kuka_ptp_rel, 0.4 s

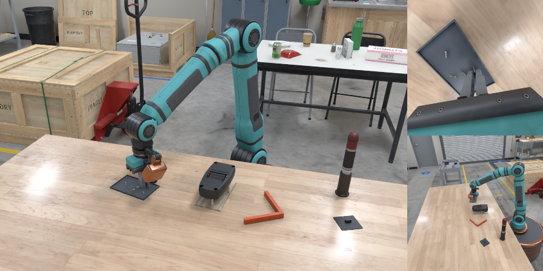R joints 30 5 115 0 61 -86, 575 -302 15, 0 0 -100, -83 56 0, 6. Camera 1648 191 787, -87 -23 -44, -26 97 1

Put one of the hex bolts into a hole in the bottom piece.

PTP_REL {A1 0.17, A2 -0.85, A3 -0.95, A4 0.82, A5 1.61, A6 -0.57}
GRIP(0.1)
